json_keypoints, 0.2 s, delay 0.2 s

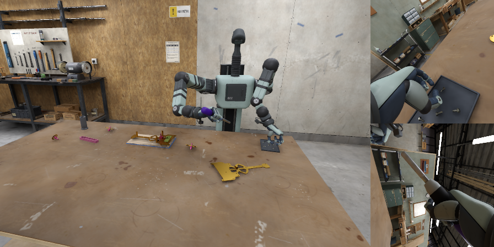R 641 -168 200, 77 47 -43, -2 69 72, 0, tips 30 54 86, 17 30 59, 5 30 59, -8 26 55. L 516 165 24, 24 -10 -96, -56 -83 -5, 5, tips 14 -27 91, 15 -53 92, 6 -37 62, -8 -34 55. Base. Camera 1568 -277 526, -94 -6 -34, -6 100 0
{"right": {"points": [548.2, -223.8, 251.8, 640.7, -174.6, 192.5, 640.4, -160.7, 206.9], "thumb": [29.9, 53.7, 85.8], "index": [16.5, 30.0, 58.9], "middle": [4.7, 29.9, 58.6], "ring": [-7.6, 26.1, 54.7]}, "left": {"points": [487.3, 177.1, 139.4, 509.4, 154.2, 23.0, 523.4, 175.1, 24.3], "thumb": [14.2, -27.0, 90.7], "index": [14.9, -52.7, 92.0], "middle": [5.7, -36.8, 61.7], "ring": [-8.1, -33.6, 55.2]}, "base": [0.0, 0.0, 0.000]}

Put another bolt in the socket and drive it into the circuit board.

{"right": {"points": [548.0, -223.9, 252.9, 640.4, -174.9, 193.1, 640.1, -161.0, 207.5], "thumb": [28.7, 55.2, 85.0], "index": [18.4, 38.0, 47.9], "middle": [5.4, 36.2, 45.4], "ring": [-8.5, 37.0, 42.7]}, "left": {"points": [489.0, 177.1, 137.1, 511.2, 153.3, 20.9, 525.7, 174.0, 22.2], "thumb": [14.3, -26.9, 90.7], "index": [14.9, -52.8, 92.0], "middle": [5.7, -36.8, 61.8], "ring": [-8.1, -33.7, 55.0]}, "base": [0.1, 0.0, 0.000]}
